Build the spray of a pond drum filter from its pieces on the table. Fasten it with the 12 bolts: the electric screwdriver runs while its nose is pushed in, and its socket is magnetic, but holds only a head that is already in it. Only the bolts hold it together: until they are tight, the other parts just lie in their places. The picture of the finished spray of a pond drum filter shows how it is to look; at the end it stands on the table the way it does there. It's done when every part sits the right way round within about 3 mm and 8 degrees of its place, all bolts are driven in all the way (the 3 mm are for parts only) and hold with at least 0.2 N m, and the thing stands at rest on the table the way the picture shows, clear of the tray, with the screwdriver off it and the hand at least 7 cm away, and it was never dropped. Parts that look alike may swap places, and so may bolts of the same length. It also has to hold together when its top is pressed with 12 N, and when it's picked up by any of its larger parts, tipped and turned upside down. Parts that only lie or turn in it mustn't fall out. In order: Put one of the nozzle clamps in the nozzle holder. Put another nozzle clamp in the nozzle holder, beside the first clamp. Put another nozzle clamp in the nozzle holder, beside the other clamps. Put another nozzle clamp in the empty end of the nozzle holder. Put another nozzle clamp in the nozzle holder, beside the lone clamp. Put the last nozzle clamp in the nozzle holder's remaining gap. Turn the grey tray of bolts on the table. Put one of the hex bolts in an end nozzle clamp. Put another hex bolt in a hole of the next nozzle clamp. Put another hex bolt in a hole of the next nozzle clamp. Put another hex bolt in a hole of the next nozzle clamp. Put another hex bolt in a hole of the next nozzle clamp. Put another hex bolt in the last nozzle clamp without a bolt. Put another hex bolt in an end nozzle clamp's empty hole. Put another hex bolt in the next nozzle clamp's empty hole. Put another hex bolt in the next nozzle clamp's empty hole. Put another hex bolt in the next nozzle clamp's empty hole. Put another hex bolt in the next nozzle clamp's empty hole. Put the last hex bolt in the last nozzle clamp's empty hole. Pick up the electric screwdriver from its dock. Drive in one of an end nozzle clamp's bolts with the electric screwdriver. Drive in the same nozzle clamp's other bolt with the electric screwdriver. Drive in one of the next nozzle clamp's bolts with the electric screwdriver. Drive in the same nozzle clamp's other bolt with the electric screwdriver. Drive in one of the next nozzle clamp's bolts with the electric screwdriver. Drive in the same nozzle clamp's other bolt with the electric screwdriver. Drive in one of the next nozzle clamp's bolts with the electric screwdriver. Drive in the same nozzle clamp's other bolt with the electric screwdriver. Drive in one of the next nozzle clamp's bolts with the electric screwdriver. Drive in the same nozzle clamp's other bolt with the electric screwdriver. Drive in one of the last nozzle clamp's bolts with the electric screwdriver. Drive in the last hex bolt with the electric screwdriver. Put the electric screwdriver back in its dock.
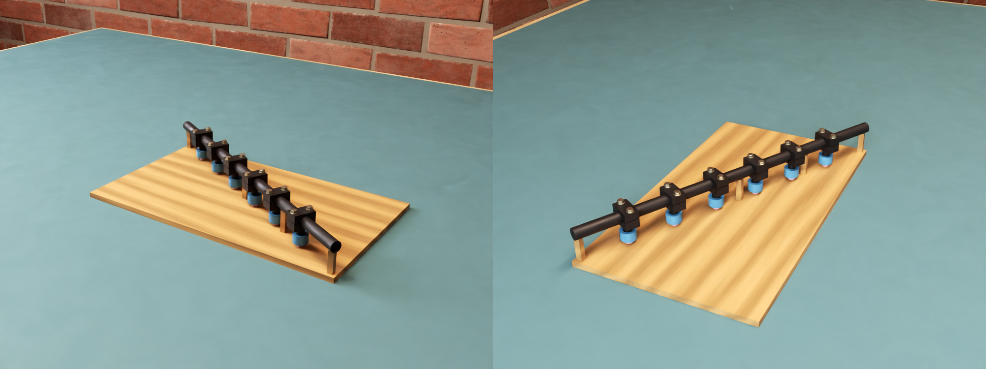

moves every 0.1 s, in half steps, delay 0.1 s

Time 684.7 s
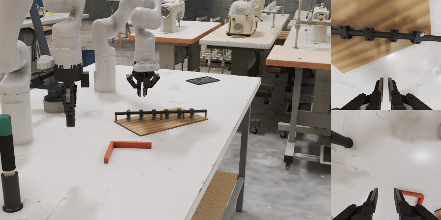C518 R434604536500600499486501599034e403470586 L478622669493593535402500481011e497505703

L542494593489492498500
L540496594487492498500
L542496593486492497500
L542498593483492495500e486460620
L544500593483494495500
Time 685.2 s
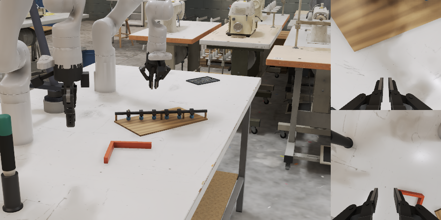C518 R434604536500600499486501599034e404470586 L489621693494597524403500474011e498493732

L544500593482492496500
L542500587481492494500
L540502588480492492500
L537500585478492493500e449482614
L535504585478492493500
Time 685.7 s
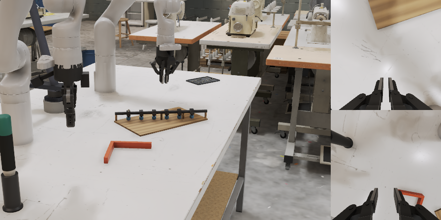C518 R434604536500600499486501599034e404470586 L499621717498600507405500468011e489485762

L537508585478492491500
L535510585478492491500
L537508585478492491500
L536506583476492492500e443532626
L536506583475492490500
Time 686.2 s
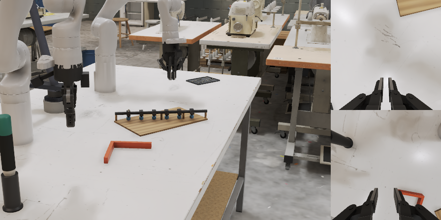C518 R434604536500600499486501599034e404470586 L508623738506599487408500462011e475485791

L536506583474492488500e428560638
L537508585474490488500
L537508586472490487500
L535508587471490485500
L534510588471490485500
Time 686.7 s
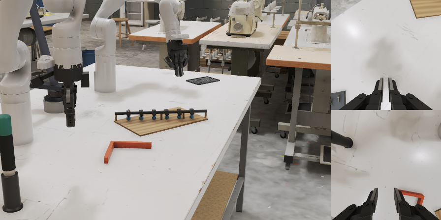C518 R434604536500600499486501599034e404470586 L518624760518592464411500455011e456502826

L534516588471490485500
L532520589471490485500e401652586
L530518589471490485500
L530516589472490482500
L531516587472490482500
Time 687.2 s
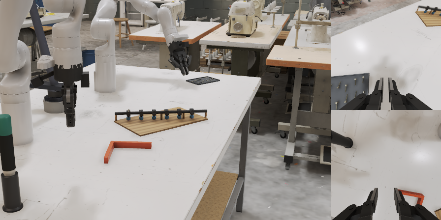C518 R434604536500600499486501599034e404470586 L526627783534576445415500448011e430538851

L530522578472490482500
L529524564476492485500
L526526548481494488500
L522520531486494490500e491576499
L515518518
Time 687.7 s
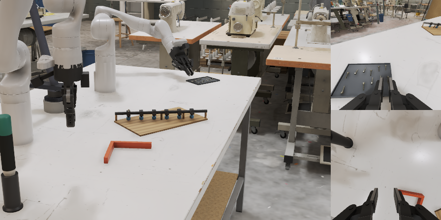C518 R434604536500600499486501599034e404470586 L533633800548557433419500442011e417571856

L510512505497498499500
L506508498
L501504497500500500500
hold
hold
hold
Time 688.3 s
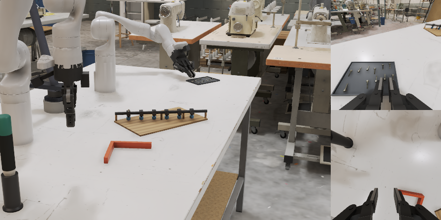C518 R434604536500600499486501599034e403470586 L535635802550555433419500441011e417577855

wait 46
L501500497
L504502494
L509504490
L514508485
L514510485
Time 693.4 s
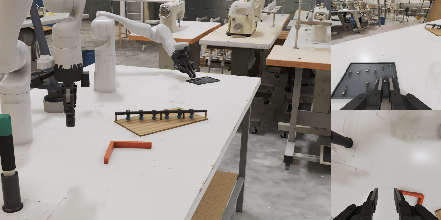C518 R434604536500600499486501599034e403470586 L536636800550555433420500441011e418577856

L512510487
L510508492
L506510494
L501508497
L500506500
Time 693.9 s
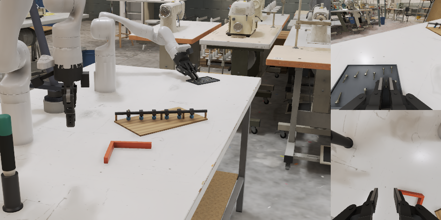C518 R434604536500600499486501599034e403470586 L539638798549555433419500441011e422579856

L501504502
hold
hold
L501504502500500500495
L501504502500500500495
L500504500500500500495
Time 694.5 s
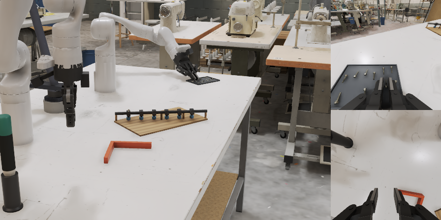C518 R434604536500600499486501599034e403470586 L539638798549554432419500441011e422579856

L498504501
hold
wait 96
L498500501
L496494495503500501500
L493484486505500502500
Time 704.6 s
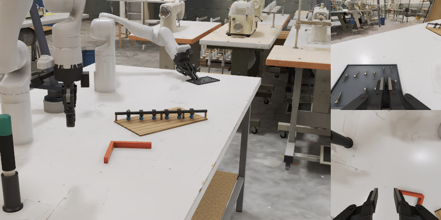C518 R434604536500600499486501599034e403470586 L538638798550555432419500441006e421580856

L490476472506502504500
L486476456509504507500e509444501
L479478435513506508500
L472478421516506509500
L464480411519506512500
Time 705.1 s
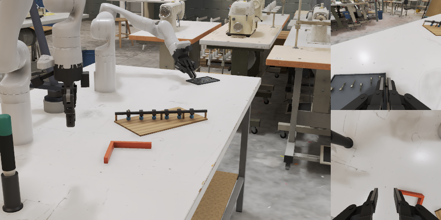C518 R434604536500600499486501599034e403470586 L535633786544563436418501443006e424567856

L463480407519506512500
L463480407521508512500
L462484412521508512500
L464484411520508510500
L466482410520508510500
